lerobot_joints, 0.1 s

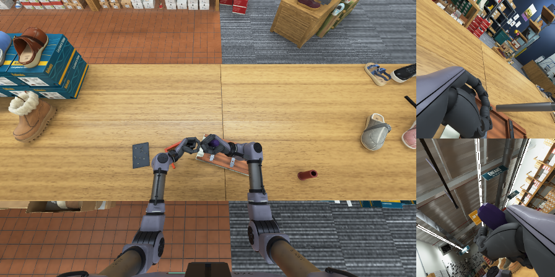R joints 4 -5 89 112 -86 -16, 382 34 1076, -53 82 20, 78 39 49, 0, tips 35 64 103, 21 39 66, 5 38 66, -11 33 62, -26 31 59. L joints -2 -3 90 63 -53 15, 471 40 879, 0 -97 -25, -97 -6 23, 0, tips 15 -41 108, 21 -51 109, 5 -43 67, -12 -41 60, -27 -39 55. Torso joints 558. Base. Head 0 69. Camera 216 0 1645, 36 0 -93, 0 -100 0
{"right_j1.pos": 4.3, "right_j2.pos": -5.2, "right_j3.pos": 89.2, "right_j4.pos": 111.6, "right_j5.pos": -86.1, "right_j6.pos": -16.0, "right_grip.pos": 0, "right_thumb_x.pos": 34.9, "right_thumb_y.pos": 63.6, "right_thumb_z.pos": 102.8, "right_index_x.pos": 21.3, "right_index_y.pos": 38.7, "right_index_z.pos": 66.4, "right_middle_x.pos": 5.0, "right_middle_y.pos": 37.8, "right_middle_z.pos": 66.2, "right_ring_x.pos": -10.8, "right_ring_y.pos": 33.4, "right_ring_z.pos": 62.5, "right_little_x.pos": -25.6, "right_little_y.pos": 30.8, "right_little_z.pos": 59.4, "left_j1.pos": -1.6, "left_j2.pos": -3.4, "left_j3.pos": 89.6, "left_j4.pos": 63.4, "left_j5.pos": -53.5, "left_j6.pos": 14.8, "left_grip.pos": 0, "left_thumb_x.pos": 15.4, "left_thumb_y.pos": -40.8, "left_thumb_z.pos": 107.9, "left_index_x.pos": 21.2, "left_index_y.pos": -50.7, "left_index_z.pos": 109.0, "left_middle_x.pos": 5.0, "left_middle_y.pos": -43.4, "left_middle_z.pos": 67.3, "left_ring_x.pos": -11.5, "left_ring_y.pos": -41.3, "left_ring_z.pos": 59.8, "left_little_x.pos": -27.3, "left_little_y.pos": -38.6, "left_little_z.pos": 54.5, "t1.pos": 557.9, "forward.pos": 0.0, "left.pos": 0.0, "turn_left.pos": 0.0, "pan.pos": 0.0, "tilt.pos": 68.7}

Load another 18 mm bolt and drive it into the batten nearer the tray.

{"right_j1.pos": 4.3, "right_j2.pos": -5.3, "right_j3.pos": 89.4, "right_j4.pos": 111.4, "right_j5.pos": -86.1, "right_j6.pos": -16.0, "right_grip.pos": 0, "right_thumb_x.pos": 34.5, "right_thumb_y.pos": 65.3, "right_thumb_z.pos": 101.6, "right_index_x.pos": 22.3, "right_index_y.pos": 44.7, "right_index_z.pos": 58.5, "right_middle_x.pos": 5.0, "right_middle_y.pos": 46.9, "right_middle_z.pos": 57.4, "right_ring_x.pos": -11.8, "right_ring_y.pos": 41.3, "right_ring_z.pos": 53.3, "right_little_x.pos": -27.6, "right_little_y.pos": 40.0, "right_little_z.pos": 45.7, "left_j1.pos": -5.4, "left_j2.pos": -4.9, "left_j3.pos": 91.0, "left_j4.pos": 66.8, "left_j5.pos": -44.3, "left_j6.pos": 11.7, "left_grip.pos": 0, "left_thumb_x.pos": 16.0, "left_thumb_y.pos": -43.9, "left_thumb_z.pos": 106.7, "left_index_x.pos": 21.2, "left_index_y.pos": -47.0, "left_index_z.pos": 106.7, "left_middle_x.pos": 5.0, "left_middle_y.pos": -43.4, "left_middle_z.pos": 67.2, "left_ring_x.pos": -11.4, "left_ring_y.pos": -40.6, "left_ring_z.pos": 60.4, "left_little_x.pos": -27.1, "left_little_y.pos": -38.6, "left_little_z.pos": 54.4, "t1.pos": 558.0, "forward.pos": 0.0, "left.pos": 0.0, "turn_left.pos": 0.0, "pan.pos": 0.0, "tilt.pos": 68.7}
